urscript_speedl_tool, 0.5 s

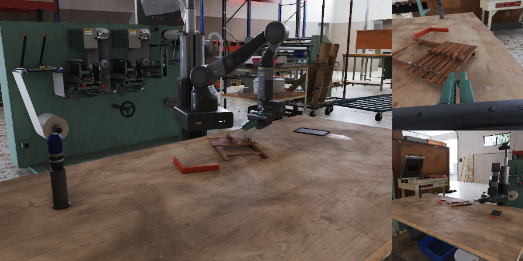R 221 365 1610, -73 26 -63, -66 -1 75, 6. Base. Camera 420, 0 23 97, 100 1 0

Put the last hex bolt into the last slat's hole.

speedl(in_tool([0.003, -0.013, 0.017, 0.00, 0.00, 0.00]), a=5)
rq_move(255)
set_base([0.000, 0.000, 0.000])
